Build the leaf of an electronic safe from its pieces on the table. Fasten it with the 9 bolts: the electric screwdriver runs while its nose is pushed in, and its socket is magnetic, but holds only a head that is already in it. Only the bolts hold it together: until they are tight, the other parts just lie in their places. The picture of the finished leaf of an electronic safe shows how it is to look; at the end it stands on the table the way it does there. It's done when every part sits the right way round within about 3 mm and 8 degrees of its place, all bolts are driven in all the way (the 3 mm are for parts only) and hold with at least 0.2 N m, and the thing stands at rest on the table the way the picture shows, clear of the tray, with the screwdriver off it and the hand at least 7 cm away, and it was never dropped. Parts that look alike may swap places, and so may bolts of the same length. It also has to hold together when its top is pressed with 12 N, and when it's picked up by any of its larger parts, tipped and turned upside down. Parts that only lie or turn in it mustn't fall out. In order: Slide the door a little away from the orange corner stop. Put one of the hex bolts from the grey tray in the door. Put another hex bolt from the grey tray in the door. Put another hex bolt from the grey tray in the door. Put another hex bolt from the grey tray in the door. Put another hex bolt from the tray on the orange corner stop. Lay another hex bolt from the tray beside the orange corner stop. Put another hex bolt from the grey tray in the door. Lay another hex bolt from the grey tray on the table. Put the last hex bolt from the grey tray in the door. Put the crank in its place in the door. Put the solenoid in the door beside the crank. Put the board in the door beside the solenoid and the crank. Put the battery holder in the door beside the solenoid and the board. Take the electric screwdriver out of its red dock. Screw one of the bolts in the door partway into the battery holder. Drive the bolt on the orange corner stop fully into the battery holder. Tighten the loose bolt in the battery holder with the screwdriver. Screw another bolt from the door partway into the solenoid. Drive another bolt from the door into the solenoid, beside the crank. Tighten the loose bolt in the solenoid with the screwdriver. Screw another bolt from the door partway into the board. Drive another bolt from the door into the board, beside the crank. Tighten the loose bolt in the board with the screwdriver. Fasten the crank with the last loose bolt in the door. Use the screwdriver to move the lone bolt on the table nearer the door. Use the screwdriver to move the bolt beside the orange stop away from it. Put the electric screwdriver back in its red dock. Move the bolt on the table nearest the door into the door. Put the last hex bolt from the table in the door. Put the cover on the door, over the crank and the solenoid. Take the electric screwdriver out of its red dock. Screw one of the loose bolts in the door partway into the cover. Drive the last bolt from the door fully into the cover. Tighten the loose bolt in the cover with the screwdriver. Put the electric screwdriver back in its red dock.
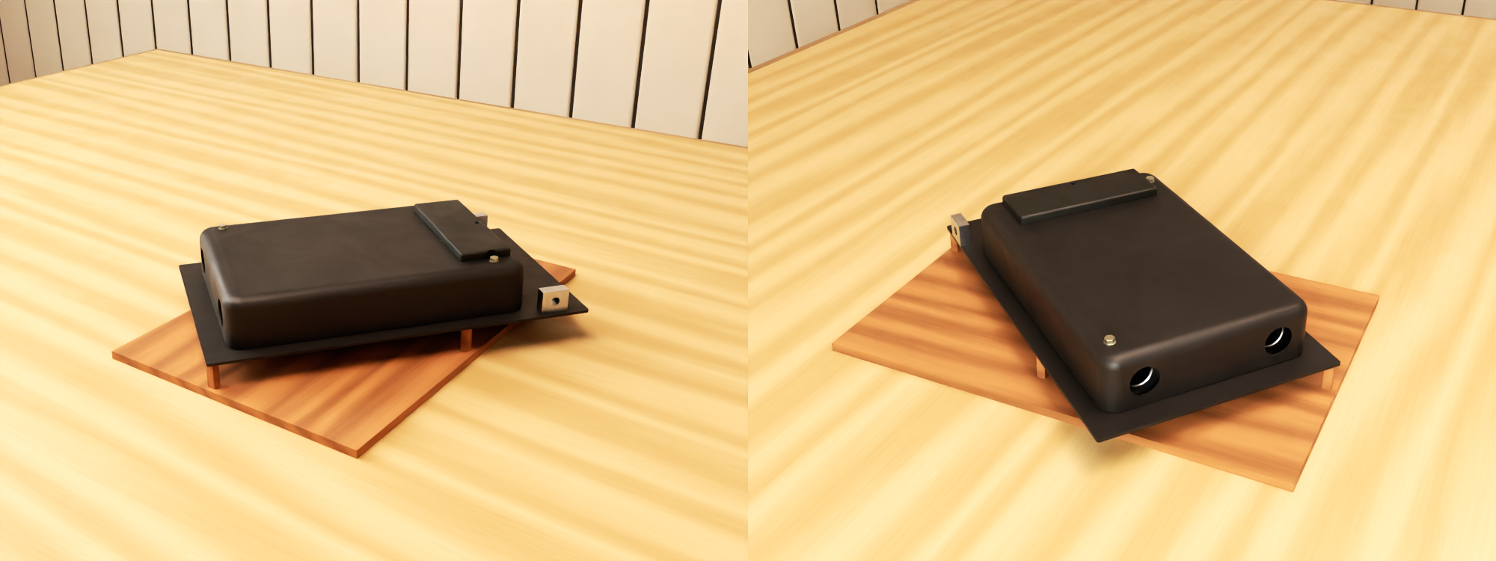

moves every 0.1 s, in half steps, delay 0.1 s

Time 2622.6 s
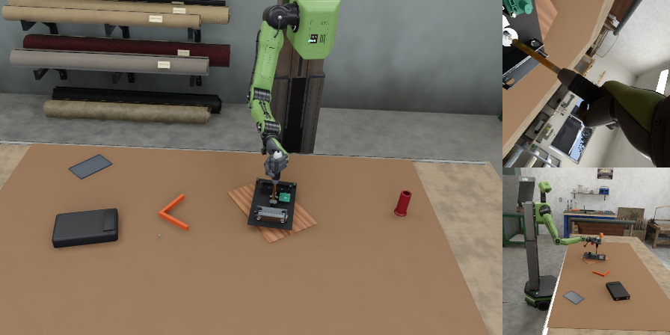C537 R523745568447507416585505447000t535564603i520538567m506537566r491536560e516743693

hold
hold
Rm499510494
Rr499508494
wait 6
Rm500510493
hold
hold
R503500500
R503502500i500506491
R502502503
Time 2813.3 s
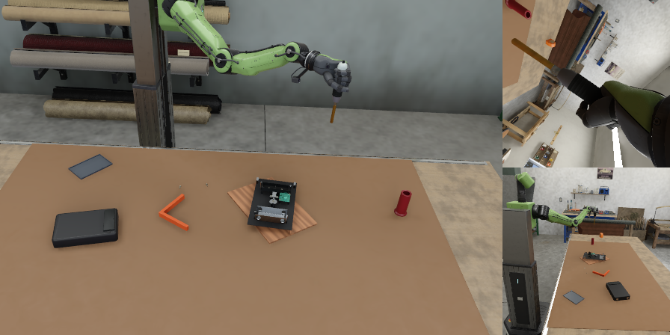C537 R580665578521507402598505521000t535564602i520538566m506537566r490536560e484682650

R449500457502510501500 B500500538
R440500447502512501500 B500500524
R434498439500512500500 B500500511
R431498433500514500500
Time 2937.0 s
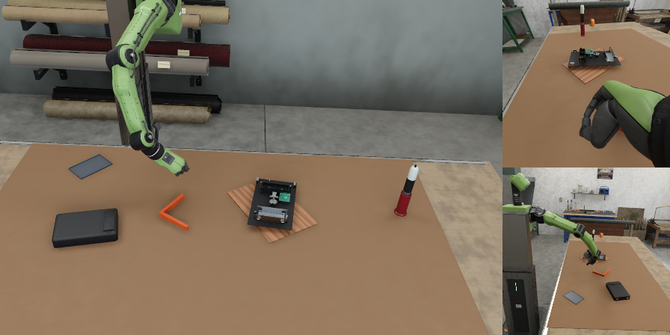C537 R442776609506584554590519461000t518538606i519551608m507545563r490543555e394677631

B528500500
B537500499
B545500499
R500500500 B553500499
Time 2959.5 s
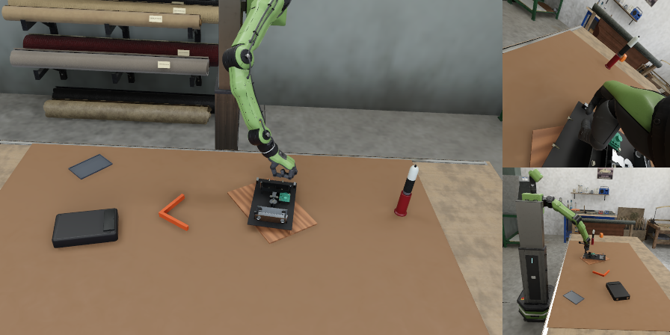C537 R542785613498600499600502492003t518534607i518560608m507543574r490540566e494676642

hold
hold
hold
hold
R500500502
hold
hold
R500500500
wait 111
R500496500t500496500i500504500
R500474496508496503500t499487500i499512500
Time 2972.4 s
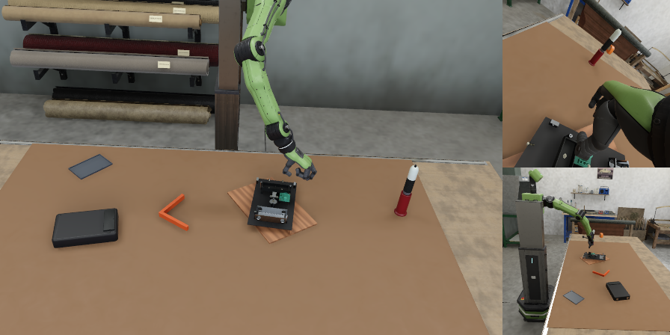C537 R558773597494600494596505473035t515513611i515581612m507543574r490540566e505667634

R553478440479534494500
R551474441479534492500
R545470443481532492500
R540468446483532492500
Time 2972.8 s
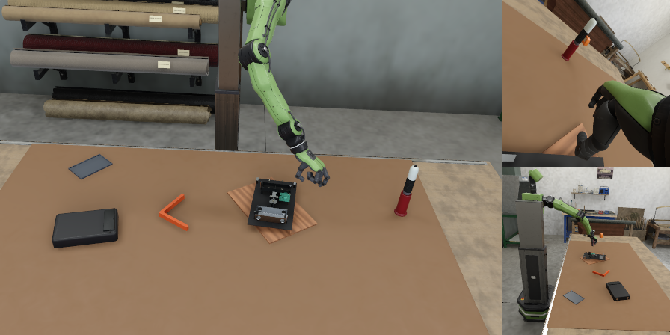C537 R567769585496598483588496453035t515513611i515581612m507543574r490540566e508668633

R538464450483534490500
R536466452483534490500
R533466453483534490500
R527464457485534490500
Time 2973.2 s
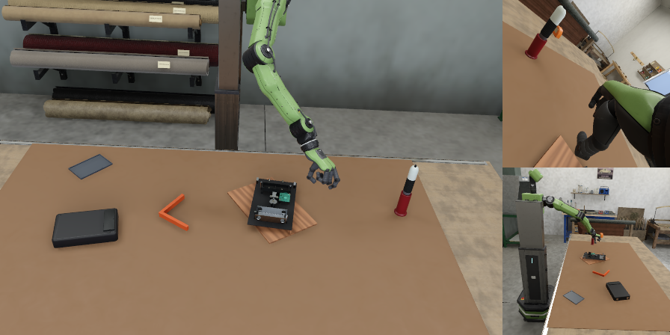C537 R576761573497596471572482433035t515513611i515581612m507543574r490540566e513671634

R523460458485534490500
R519458460487534490500
R514458463487536488500
R512454467487536488500
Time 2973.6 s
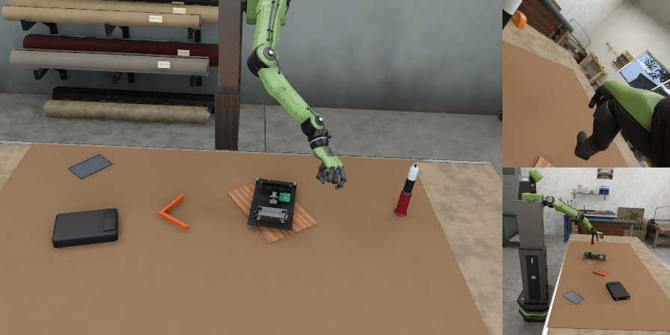C537 R579754565496593464555472421035t515513611i515581612m507543574r490540566e516673634

R508454469489536489500
R505454474489534489500
R502454478489534489500
R500454484489536489500
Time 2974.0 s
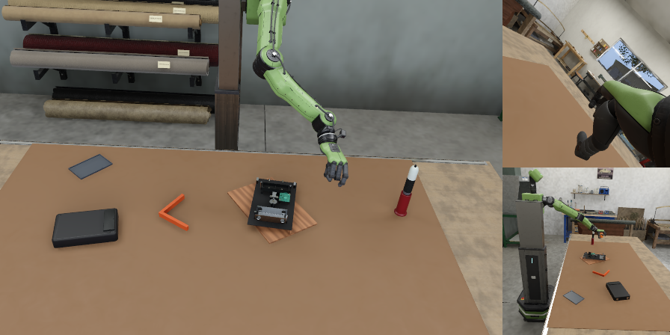C537 R581746558493590458530462413035t515513611i515581612m507543574r490540566e521675634

R497456488491536489500
R497456494491536489500
R495454493491536489500
R492456497493536489500
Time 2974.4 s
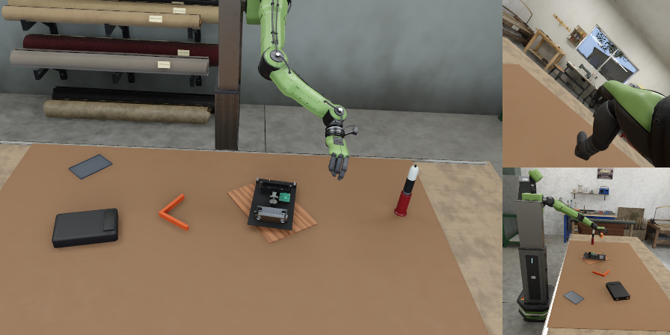C537 R581737555489588454504454411035t515513611i515581612m507543574r490540566e525676635

R490456501493536489500
R489458505493536489500
R489458509493536489500
R487460513495536489500
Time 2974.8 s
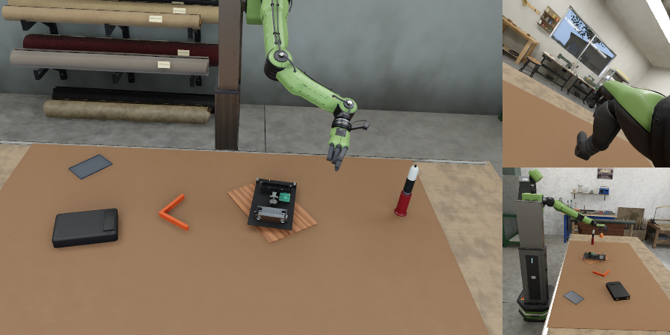C537 R579728554485587453478451416035t515513611i515581612m507543574r490540566e530676635

R486460515495538489500
R486460519497538490500
R485460523497538492500
R485462526497536492500
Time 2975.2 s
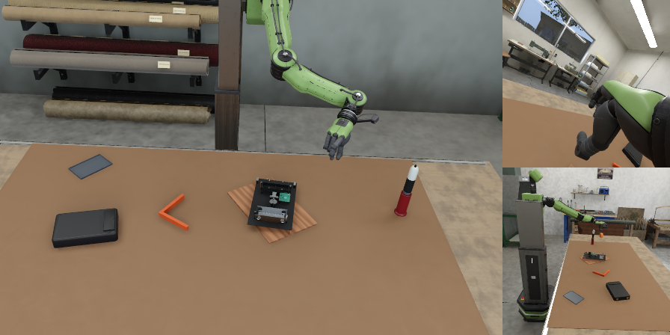C537 R576719557479587455452451427035t515513611i515581612m507543574r490540566e535676635

R485464528497536492500
R486464533499538492500
R488466533499536492500
R491478523499524494500
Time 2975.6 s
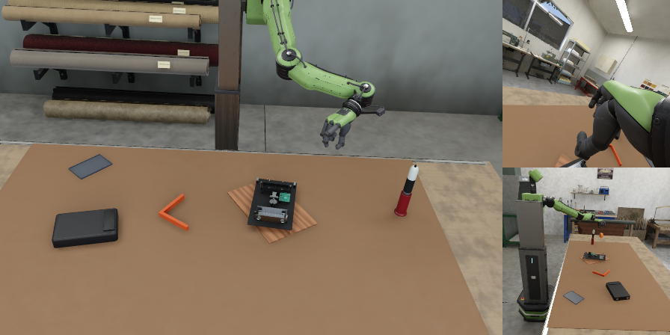C537 R573712563474588460432454443035t515513611i515581612m507543574r490540566e539675635

hold
hold
hold
hold
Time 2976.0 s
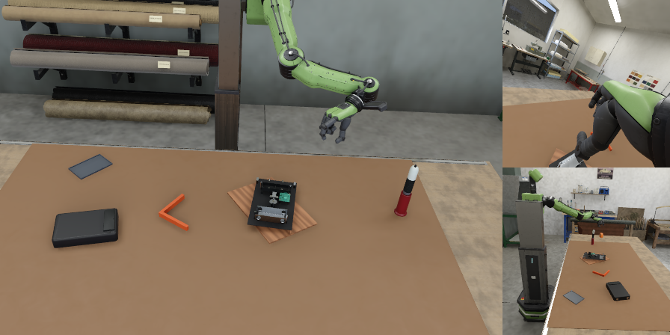C537 R572709566472588462425455451035t515513611i515581612m507543574r490540566e541674635

hold
B495500500
B486500500
B475500501
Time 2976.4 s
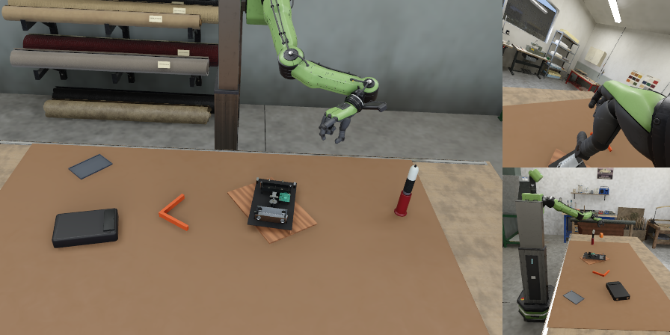C537 R571709566472588462425455451035t515513611i515581612m507543574r490540566e540674635

B465500501
R494496501 B456500501
R496498502 B448500500
B442500501
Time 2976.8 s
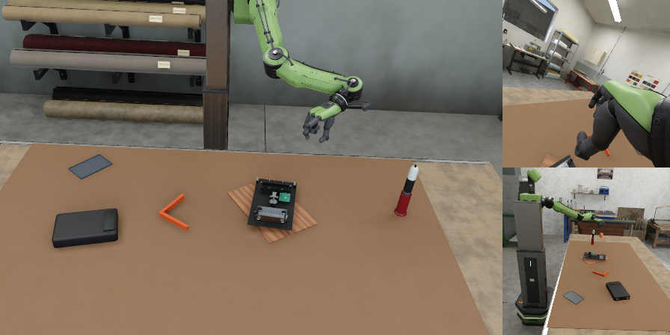C537 R556709566472588462425455451035t515513611i515581612m507543574r490540566e527674635

R500500500 B436500501
B432500501
R498498502 B429500501
B428500502
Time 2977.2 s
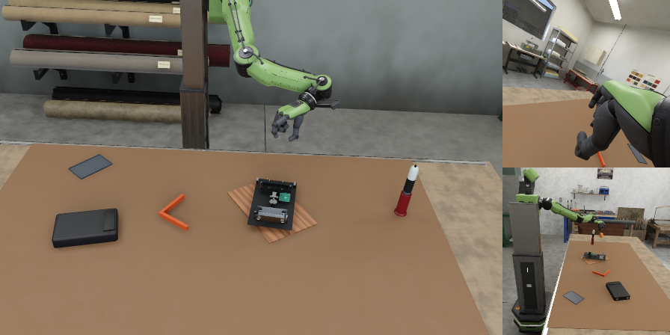C537 R530709566472588462426455450035t515513611i515581612m507543574r490540566e502674635

R500500502 B428500502
B431500501
B434500501
B440500501
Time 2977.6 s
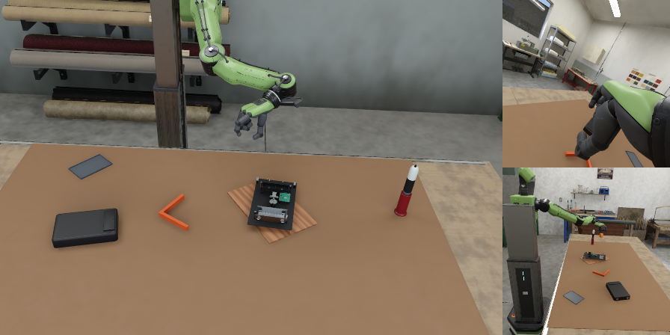C537 R501709566472588462426455450035t515513611i515581612m507543574r490540566e473674635

B446500501
B454500501
R504500500 B462500501
B472500501
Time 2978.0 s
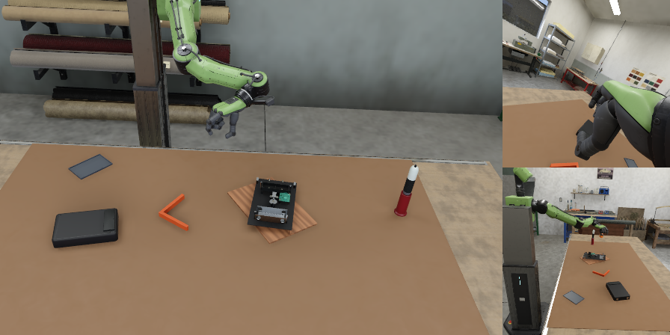C537 R480709566473588462426456450035t515513611i515581612m507543574r490540566e450674634

B482500500
R502500498
R499500496500502502500 B499500491
R484502486500506504500 B501500476
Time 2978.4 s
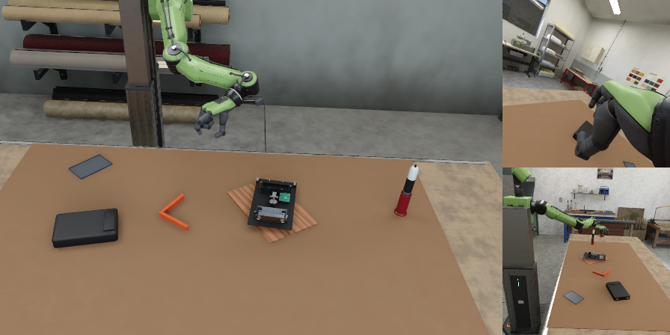C537 R473709565473588462426455450035t515513611i515581612m507543574r490540566e442674634

R455504470499512506500 B500500458
R428506459499518506500 B500500444
R419506459500520504500 B500500434
R431504470500516504500 B500500428
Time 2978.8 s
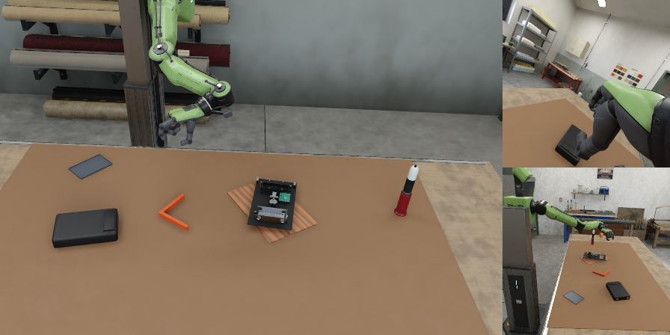C537 R439710553461587470418452467035t515513611i515581612m507543574r490540566e430673631

R452500483500510502500 B500500427
R475498494500506502500 B500500431
R500498502500500500500 B500500439
R528498507500494498500 B500500451
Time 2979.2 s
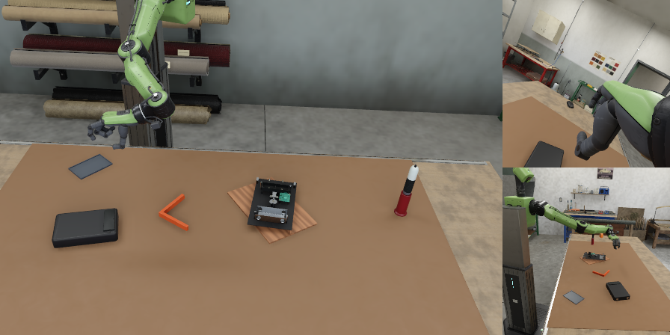C537 R388711550453587482413451490035t515513611i515581612m507543574r490540566e405671628

R554498510498488498500 B500500466
R578494512497484497500 B500500484
R587492514499482496500
R579492512498482494500
